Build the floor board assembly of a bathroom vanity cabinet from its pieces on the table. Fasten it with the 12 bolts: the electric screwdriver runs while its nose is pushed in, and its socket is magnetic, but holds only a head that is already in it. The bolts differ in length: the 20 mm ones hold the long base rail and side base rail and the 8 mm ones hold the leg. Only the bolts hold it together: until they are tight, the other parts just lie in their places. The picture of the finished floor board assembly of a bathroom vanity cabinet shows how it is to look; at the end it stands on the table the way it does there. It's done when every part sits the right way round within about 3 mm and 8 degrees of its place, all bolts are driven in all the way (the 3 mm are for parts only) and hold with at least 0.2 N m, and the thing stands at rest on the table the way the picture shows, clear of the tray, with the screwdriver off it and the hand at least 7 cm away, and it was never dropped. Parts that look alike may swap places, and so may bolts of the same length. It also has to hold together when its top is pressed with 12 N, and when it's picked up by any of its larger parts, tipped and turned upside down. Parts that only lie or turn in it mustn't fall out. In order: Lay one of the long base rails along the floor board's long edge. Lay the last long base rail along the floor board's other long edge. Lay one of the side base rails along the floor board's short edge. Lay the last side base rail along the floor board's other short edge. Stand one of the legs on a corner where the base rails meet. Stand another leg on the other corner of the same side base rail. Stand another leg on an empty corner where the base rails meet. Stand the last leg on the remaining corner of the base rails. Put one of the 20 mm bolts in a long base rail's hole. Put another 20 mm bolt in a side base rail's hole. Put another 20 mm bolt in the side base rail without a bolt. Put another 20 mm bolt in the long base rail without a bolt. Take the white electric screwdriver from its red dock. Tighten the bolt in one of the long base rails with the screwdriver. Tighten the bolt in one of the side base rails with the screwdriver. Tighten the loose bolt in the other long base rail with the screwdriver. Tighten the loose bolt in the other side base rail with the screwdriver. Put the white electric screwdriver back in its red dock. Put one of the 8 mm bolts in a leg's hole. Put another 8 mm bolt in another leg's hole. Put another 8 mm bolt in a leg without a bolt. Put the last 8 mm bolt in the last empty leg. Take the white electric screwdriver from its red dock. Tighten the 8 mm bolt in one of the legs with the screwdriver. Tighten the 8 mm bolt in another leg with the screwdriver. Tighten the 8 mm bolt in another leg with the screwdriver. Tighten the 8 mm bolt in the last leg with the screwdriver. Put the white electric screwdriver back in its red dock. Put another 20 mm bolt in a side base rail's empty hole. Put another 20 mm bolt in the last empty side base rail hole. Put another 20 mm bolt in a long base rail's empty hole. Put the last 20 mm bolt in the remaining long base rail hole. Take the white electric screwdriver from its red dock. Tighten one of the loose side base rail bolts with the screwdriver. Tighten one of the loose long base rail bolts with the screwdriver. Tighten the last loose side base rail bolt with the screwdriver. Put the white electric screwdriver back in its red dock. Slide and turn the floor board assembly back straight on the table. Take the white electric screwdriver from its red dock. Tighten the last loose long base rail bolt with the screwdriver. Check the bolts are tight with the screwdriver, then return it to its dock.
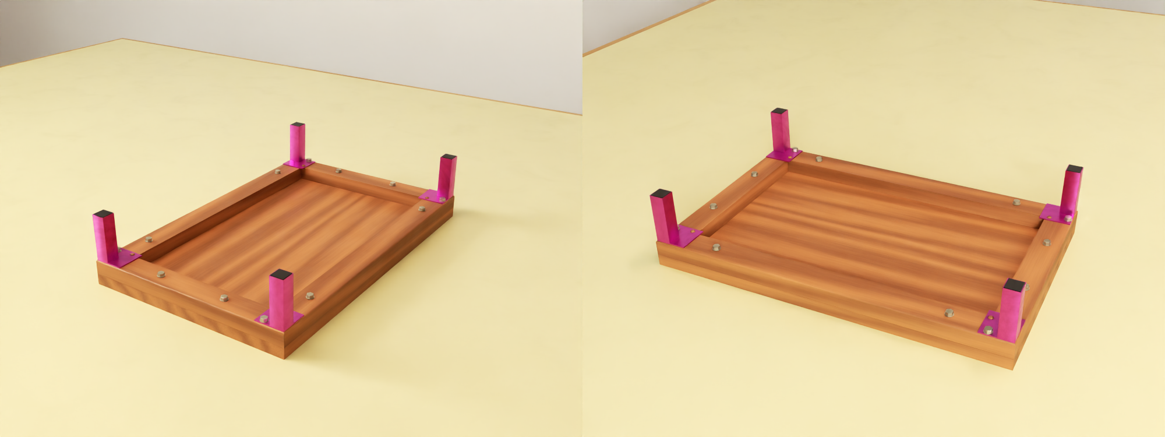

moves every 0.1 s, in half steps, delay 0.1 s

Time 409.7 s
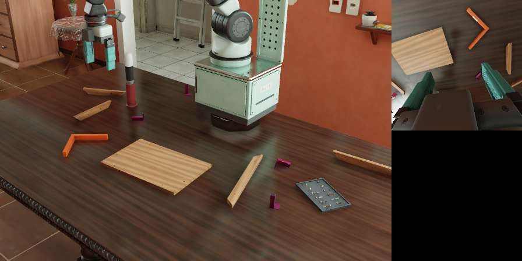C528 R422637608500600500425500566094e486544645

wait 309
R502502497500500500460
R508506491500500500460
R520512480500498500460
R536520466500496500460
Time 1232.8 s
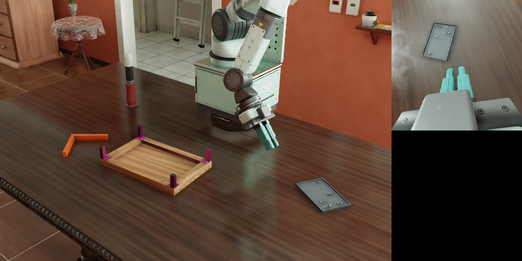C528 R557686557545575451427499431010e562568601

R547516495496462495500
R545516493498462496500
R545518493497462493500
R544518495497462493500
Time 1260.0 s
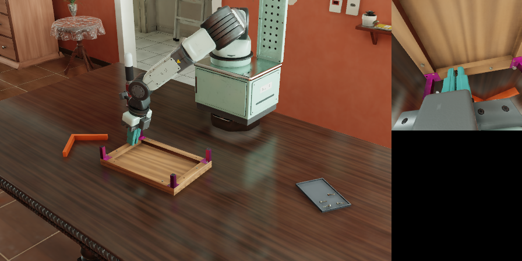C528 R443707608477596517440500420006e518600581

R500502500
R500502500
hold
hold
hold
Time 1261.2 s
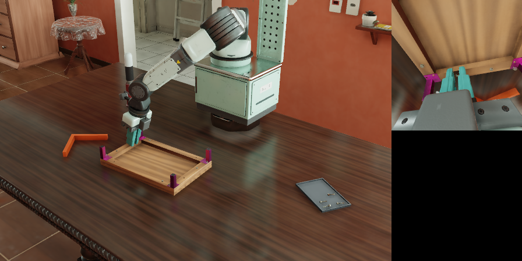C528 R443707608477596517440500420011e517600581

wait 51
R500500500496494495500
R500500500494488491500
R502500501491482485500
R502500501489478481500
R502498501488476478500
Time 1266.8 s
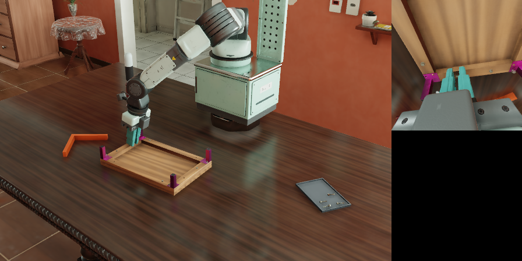C528 R443708608482598512446500416011e513597583

R504498501488476478500
R503500502491478480500
R502502501493482486500
R502502501497490491500
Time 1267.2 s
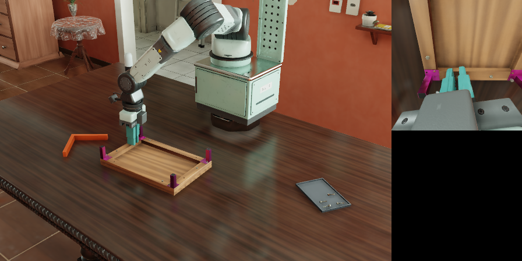C528 R443707608495600503461501408011e502593587

R502502501
hold
R500502500500500500497
hold
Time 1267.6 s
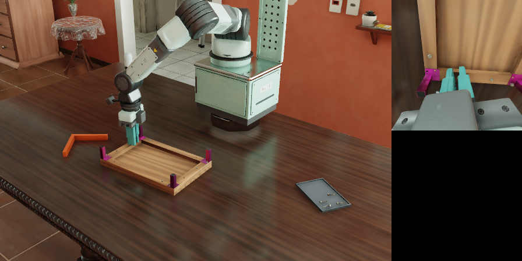C528 R444708608499600501465501406011e500593588

R500500500500500500497
hold
hold
hold
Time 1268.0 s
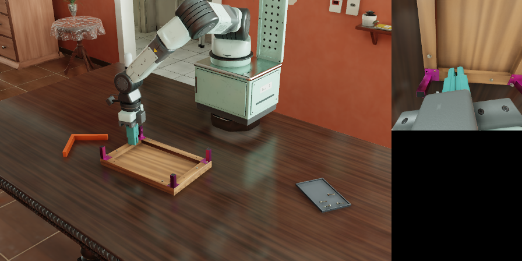C528 R444708608499600501465501406005e500593588

hold
R499500502500500500506
hold
hold
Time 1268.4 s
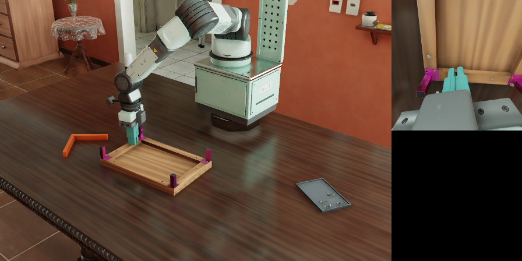C528 R444708608499600501465500406005e499593588

hold
hold
hold
hold
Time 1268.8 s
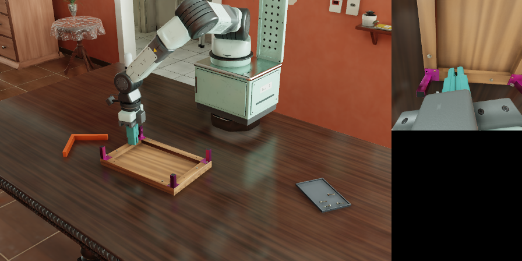C528 R444708608500600500465500406005e499593588

hold
hold
hold
hold
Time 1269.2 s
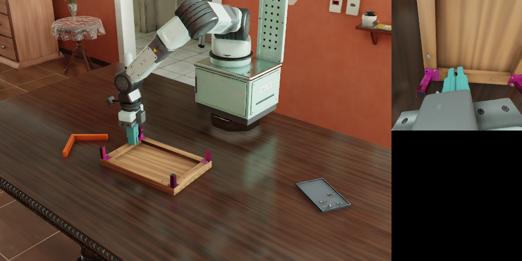C528 R444708608500600500465500406005e499593588

hold
hold
hold
hold
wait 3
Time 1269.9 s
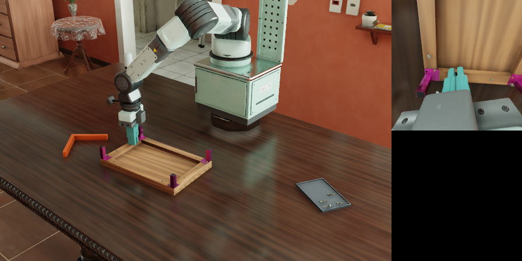C528 R444708608500600500465500406005e499593588

hold
R500498500
R500494500
R499488502
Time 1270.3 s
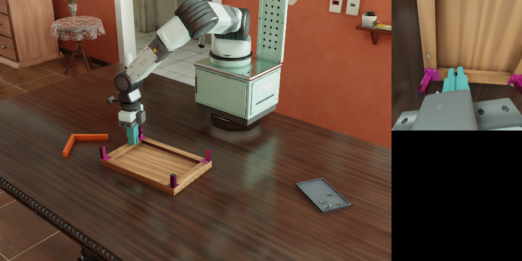C528 R444708608500600501465500406005e499593588

R499484502
R503486499
R507492497
R517496499500502500500
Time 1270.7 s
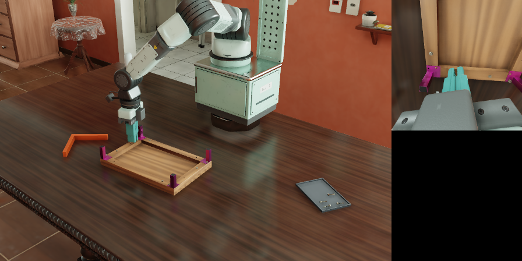C528 R444705608499600501465500406005e500591588

R527496503500504500500
R534496510500510500500e521490497
R536498519498516499500
R536498529498520499500
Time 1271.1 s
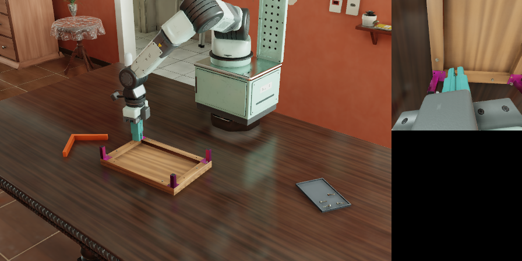C528 R448704609499600501462500408005e503589588

R534498536500524500500
R529498536500524500500
R524500530501520498500e504496501
R516500520501514498500
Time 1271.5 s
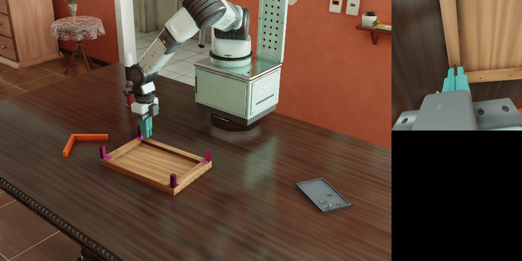C528 R455704616499600500448500415005e505586589

R510502514503508499500
R505500508500504500500
hold
hold
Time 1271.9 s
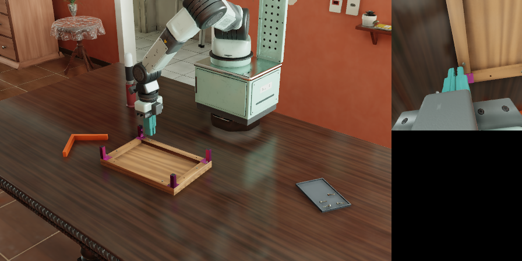C528 R458704619500600501442501419005e505586589

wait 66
R497500501
R496502499
R493502500503502499500
R494502498
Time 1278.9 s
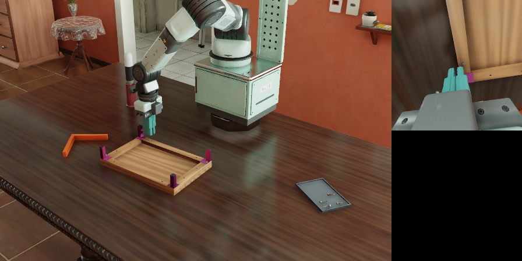C528 R457704619500600500442500419005e504586589

R492502497
R493504500
R493504500
R494502498502502501500
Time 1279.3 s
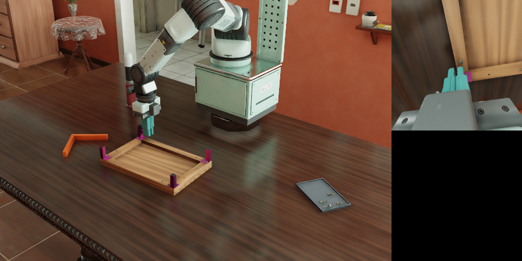C528 R456705619500600502441502419005e504587589

R492502497503502499500
R493504500
hold
hold
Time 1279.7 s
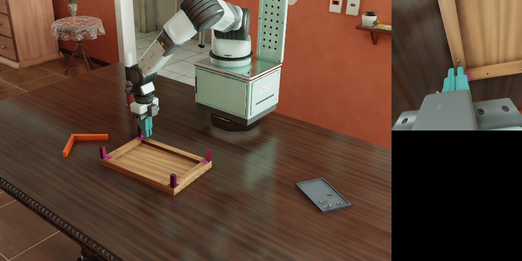C528 R454705618501600503440503420005e503588588

hold
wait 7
R498500499
R498498499503502499500
R498498499506504499500
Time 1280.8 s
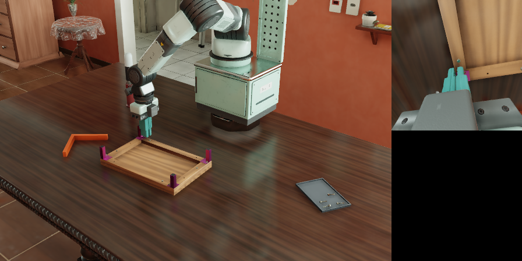C528 R454705618501600503440503420005e503588588

hold
hold
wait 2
Re494490506
hold
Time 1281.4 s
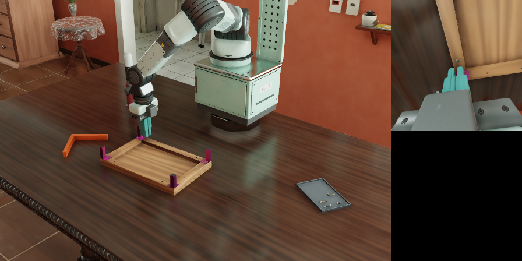C528 R454705618501600505439505421005e504589588

hold
hold
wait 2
R500500500500502500500
R500500500501504498500
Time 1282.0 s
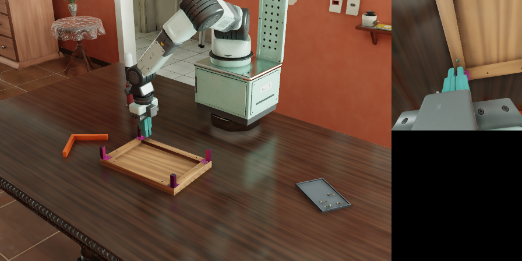C528 R454705618501600505439505421005e503588589

R500500500501506498500
R500500500501508498500
R500500500501506498500
hold
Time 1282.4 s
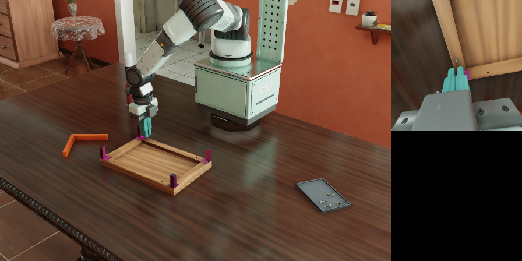C528 R454705618502600506435506424005e503588589

hold
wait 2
Re485482512
hold
hold
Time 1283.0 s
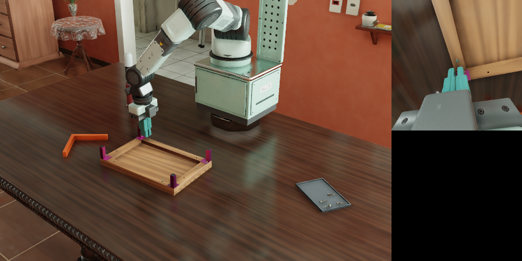C528 R454705618503600506435506424005e502587589

hold
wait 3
R500502500
hold
hold
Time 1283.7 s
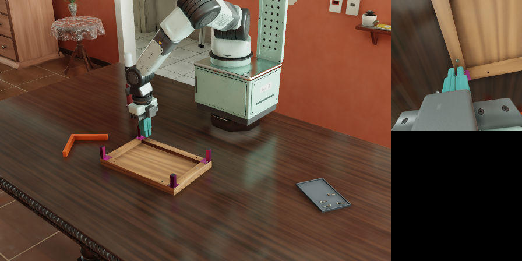C528 R454705618503600506435506424005e501586590

hold
hold
R500502500
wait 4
R500502500
hold
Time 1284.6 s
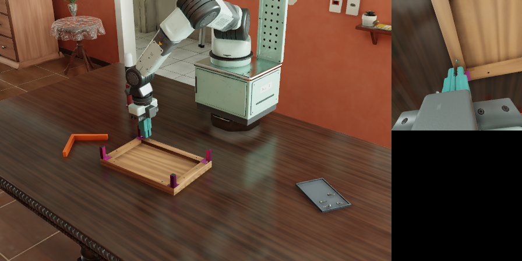C528 R454706618503600506435506424005e501587590

hold
hold
R500502500
hold
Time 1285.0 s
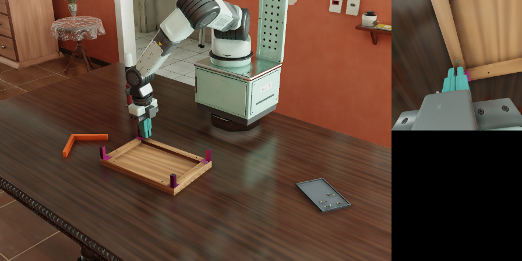C528 R454706618503600506435506424005e500587590

R500502500
R500502500
hold
R500502500
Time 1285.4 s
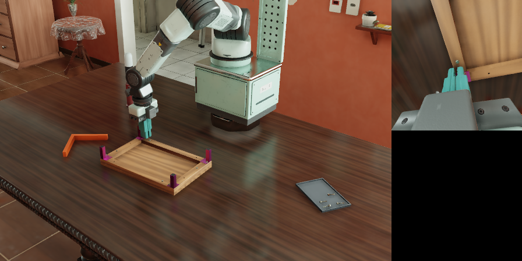C528 R454706618503600506435506424005e500587590

R500502500
R500502500
R500502500
R500502500
R500502500
